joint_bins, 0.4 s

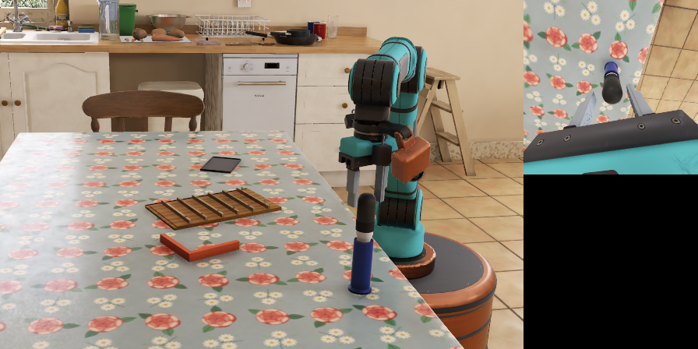R joints -31 30 59 0 91 -49, 818 463 957, -1 0 -100, -98 17 1, 55. Base. Camera 1828 1266 1395, -64 -70 -30, -74 67 3

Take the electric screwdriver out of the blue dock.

128 127 145 128 112 128 128 128 128 128
